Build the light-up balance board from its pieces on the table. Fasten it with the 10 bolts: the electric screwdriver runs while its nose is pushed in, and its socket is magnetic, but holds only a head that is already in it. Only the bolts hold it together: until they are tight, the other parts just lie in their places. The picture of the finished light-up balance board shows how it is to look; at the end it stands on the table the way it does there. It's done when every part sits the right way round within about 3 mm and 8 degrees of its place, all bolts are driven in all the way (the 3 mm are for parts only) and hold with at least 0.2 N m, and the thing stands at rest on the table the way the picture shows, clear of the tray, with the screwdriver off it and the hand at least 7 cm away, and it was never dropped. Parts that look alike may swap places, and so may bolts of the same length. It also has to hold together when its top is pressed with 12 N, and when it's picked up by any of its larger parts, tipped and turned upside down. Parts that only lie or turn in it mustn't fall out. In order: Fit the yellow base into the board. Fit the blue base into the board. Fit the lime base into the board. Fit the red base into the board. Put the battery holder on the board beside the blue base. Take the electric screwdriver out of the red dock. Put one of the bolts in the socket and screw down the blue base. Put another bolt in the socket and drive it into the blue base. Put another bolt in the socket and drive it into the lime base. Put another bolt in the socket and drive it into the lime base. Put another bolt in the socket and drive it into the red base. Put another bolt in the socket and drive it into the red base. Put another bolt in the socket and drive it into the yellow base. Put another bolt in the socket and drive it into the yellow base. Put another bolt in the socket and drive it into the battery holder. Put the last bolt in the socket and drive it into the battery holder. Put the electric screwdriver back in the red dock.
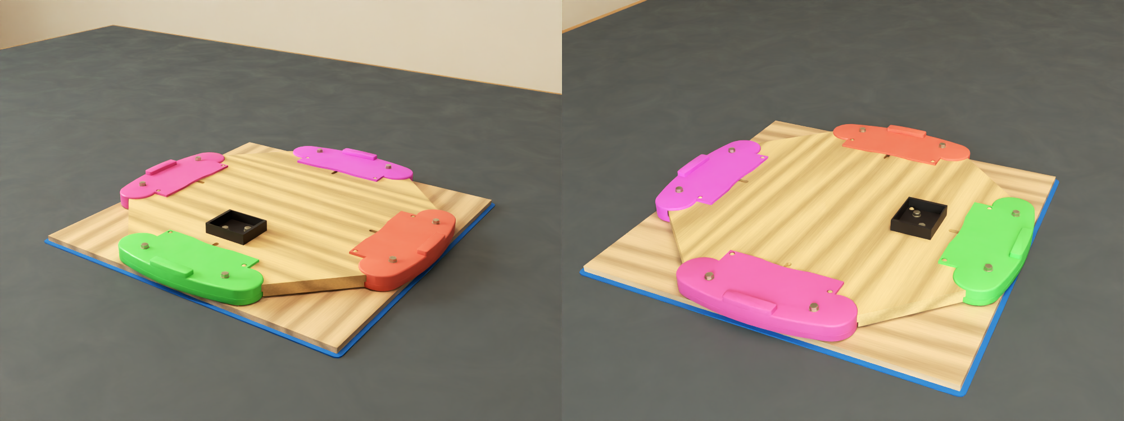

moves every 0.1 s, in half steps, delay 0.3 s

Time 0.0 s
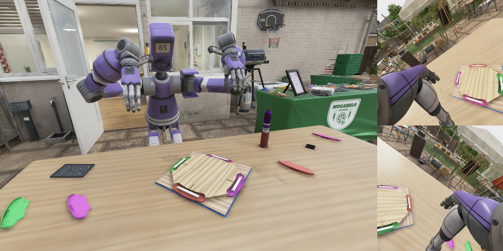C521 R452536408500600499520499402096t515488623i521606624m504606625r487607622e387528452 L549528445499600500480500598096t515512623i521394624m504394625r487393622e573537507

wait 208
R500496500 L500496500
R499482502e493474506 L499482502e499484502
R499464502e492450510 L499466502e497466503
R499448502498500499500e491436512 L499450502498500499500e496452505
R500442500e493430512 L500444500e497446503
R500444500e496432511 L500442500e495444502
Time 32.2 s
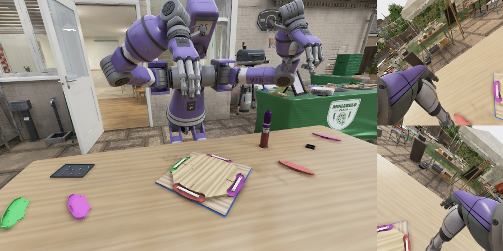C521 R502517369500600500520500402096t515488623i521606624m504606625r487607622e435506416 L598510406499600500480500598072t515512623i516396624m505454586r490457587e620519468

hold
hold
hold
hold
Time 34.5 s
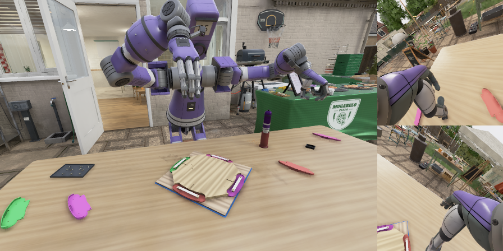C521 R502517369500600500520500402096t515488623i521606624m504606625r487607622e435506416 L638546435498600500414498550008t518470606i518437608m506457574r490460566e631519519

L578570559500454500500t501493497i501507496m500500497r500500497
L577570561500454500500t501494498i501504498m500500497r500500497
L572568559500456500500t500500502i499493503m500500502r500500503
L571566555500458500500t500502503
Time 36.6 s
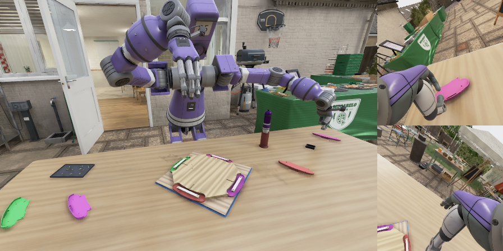C521 R502517369500600500520500402096t515488623i521606624m504606625r487607622e435506416 L699601481498600498425497434003t518466606i518439608m506457574r490460566e631526517

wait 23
L503506497
L507512492
L514524486
L518532481501500498500
L516536480
L512532485e496522464
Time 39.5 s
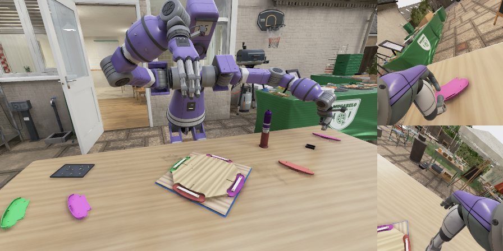C521 R502517369500600499520500402096t515488623i521606624m504606625r487607622e435506416 L700603480497600498425497434003t518466606i518439608m506457574r490460566e631528514

L507526494
L503522497
L500514500
hold
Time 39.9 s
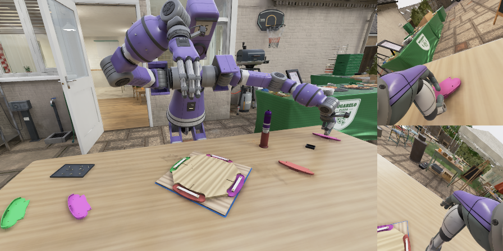C521 R502517369500600499520500402096t515488623i521606624m504606625r487607622e435505416 L703609477498600499425497434003t518466606i518439608m506457574r490460566e631534507

hold
hold
L500502500
hold
hold
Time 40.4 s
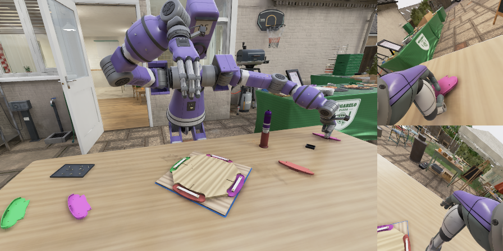C521 R502517369500600500520500402096t515488623i521606624m504606625r487607622e435506416 L703612477498600499425498434003t518466606i518439608m506457574r490460566e630535506

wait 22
L500504500
L500508500
L498512499
L500512500
L500510500
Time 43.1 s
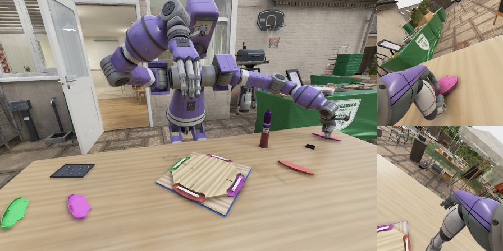C521 R502517369500600500520500402096t515488623i521606624m504606625r487607622e435506416 L703612477498600499425498434003t518466606i518439608m506457574r490460566e630535505

L500508500
Li499499502
hold
hold
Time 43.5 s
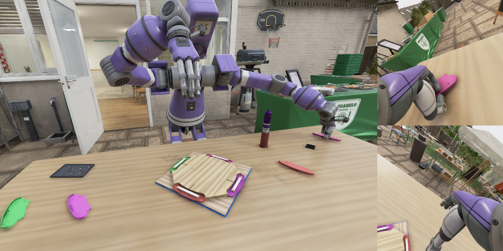C521 R501517369500600499520500402096t515488623i521606624m504606625r487607622e435506416 L703614477498600499425498434003t518466606i519440606m506457574r490460566e630536505

Li499498503
hold
Le496514500
Li499497504
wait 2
Lt500497500i500500502
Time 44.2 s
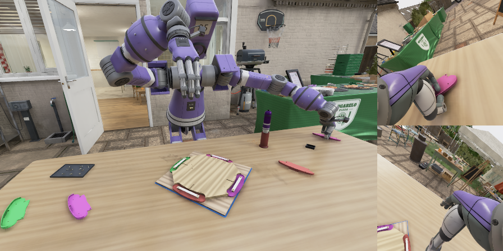C521 R501517369500600499520500402096t515488623i521606624m504606625r487607622e434505416 L703614477499600498425498434003t518467606i518440607m506457574r490460566e630537505

Lt500495500i500504501
hold
Lt500501500i500504501
Li500504501
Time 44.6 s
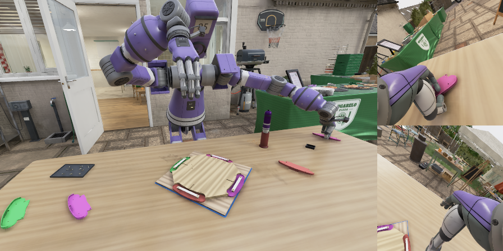C521 R501517369500600500520500402096t515488623i521606624m504606625r487607622e434505416 L703614477499600499425498434001t518465606i519441607m506457574r490460566e630537505

Li500501501
Lt501494497i501504498m500500499r500500499
Lt501486493i502509495m500500497r500500497
L497508497t502482489i503514491
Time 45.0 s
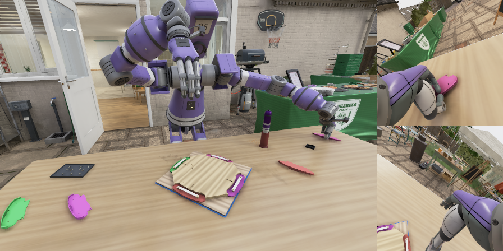C521 R501517369500600500520500402096t515488623i521606624m504606625r487607622e434505416 L703614477499600499425498434000t518465607i519446607m506457574r490460566e630537505

Li502512493m500500497r500500497
Lt502484490m500500497r500500497
Lm500500497
Lt502484490i502513493m500500497r500500497
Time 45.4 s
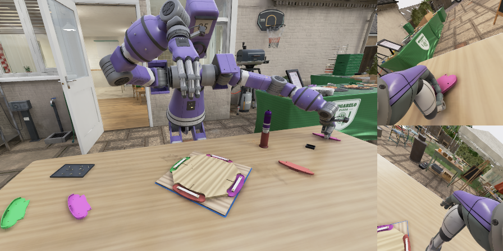C521 R501517369500600499520500402096t515488623i521606624m504606625r487607622e434505416 L703614477499600498425498434000t518462605i520448605m506457571r490460563e629537505

Lm500500497r500500497
Lm500500497
Lm500500497r500499497
hold
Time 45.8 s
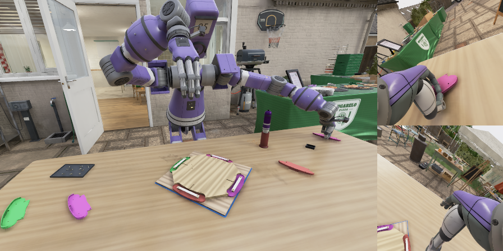C521 R501517369500600499520500402096t515488623i521606624m504606625r487607622e434505416 L703614477499600498425498434000t518462606i520448605m506457567r490460559e630537505

Lm500499498
Lr500499499
Lm500499499
Lm500499499r499498499
L498498499
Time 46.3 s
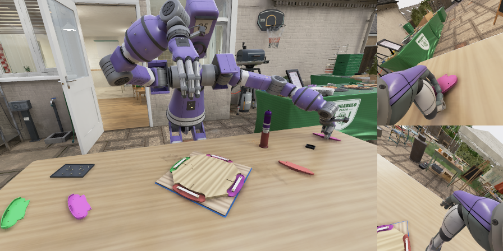C521 R501517369500600500520500402096t515488623i521606624m504606625r487607622e434505416 L703614477499600498425498434000t518462606i520448606m506456563r490458556e630537505

L498488499
L498468499
L498450499t502483489
L493444495500504500500i502512491
L485446490500512500500
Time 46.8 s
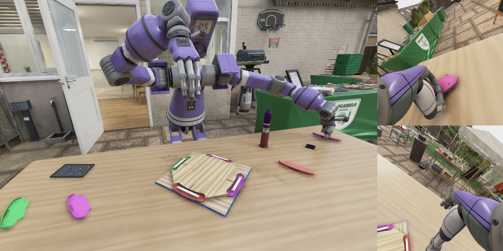C521 R502517368500600500520500402096t515488623i521606624m504606625r487607622e434505416 L703611477498600499425498434000t518462606i520449606m506455563r489456555e630535507

L462450481501526498500
L438452472501540496500
L421456466502550494500i502513491
L416458462502554494500e492446555
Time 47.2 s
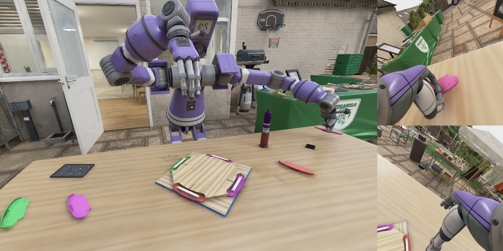C521 R502517368500600500520500402096t515488623i521606624m504606625r487607622e434505416 L699600475499600499419499441000t518462606i520448606m506455563r489456555e631527514

L415460459501554496500
L419460459501554496500
L419454461501556496500
L417456465501556496500
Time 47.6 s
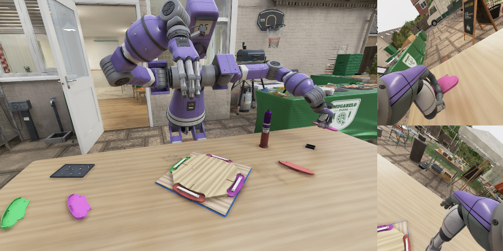C521 R501518368500600500520500402096t515488623i521606624m504606625r487607622e435505416 L685592468504600500405504469000t518462606i520448606m506455563r489456555e630517523

L415456464500556496500
L413458463498556495500
L419460465498554495500e484474530
L422460469497552497500
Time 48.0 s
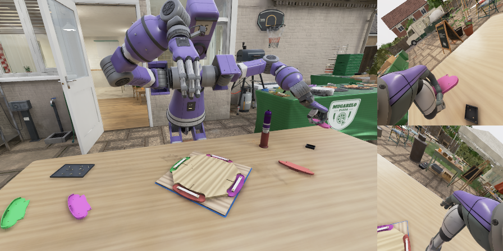C521 R502517369500600500520500402096t515488623i521606624m504606625r487607622e435506416 L666582459508600499401508513000t518462606i520448606m506455563r489456555e626507533

L424460469497552497500
L425460467497552497500
L422460464497554497500
L417458460495556496500
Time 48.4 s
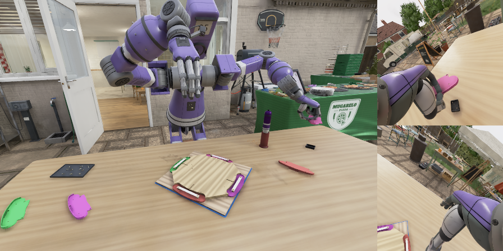C521 R502517369500600500520500402096t515488623i521606624m504606625r487607622e435506416 L649573452511599493414512549000t518462606i520448606m506455563r489456555e623501538

L418456463495556496500
L419456465494554498500e492488510
L420454463494554500500
L417452458494556500500
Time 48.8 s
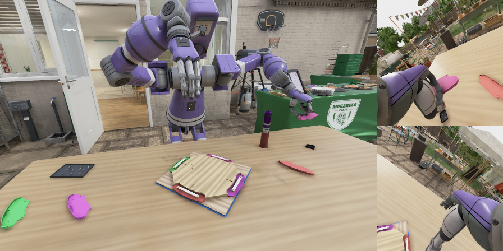C521 R502517369500600500520500402096t515488623i521606624m504606625r487607622e435506416 L633565444510599487439517578000t518462606i520448606m506455563r489456555e620497541

L421458460494556500500
L421458460494556500500
L425460461494554500500e509498476
L426460464494552500500
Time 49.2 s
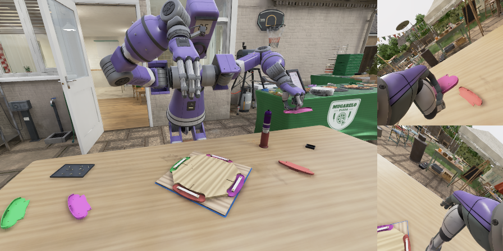C521 R502517369500600500520500402096t515488623i521606624m504606625r487607622e435505416 L616555436505598480474521594000t518462606i520448606m506455563r489456555e620494541

L442470472495540502500t503484490
L462480481497526503500
L480490490497514501500
hold
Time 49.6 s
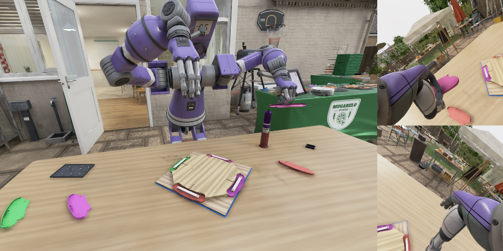C521 R502517368500600500520500402096t515488623i521606624m504606625r487607622e435506416 L601547429498597475508525597000t518462606i520448606m506455563r489456555e622495536

hold
hold
Li503513490
hold
hold
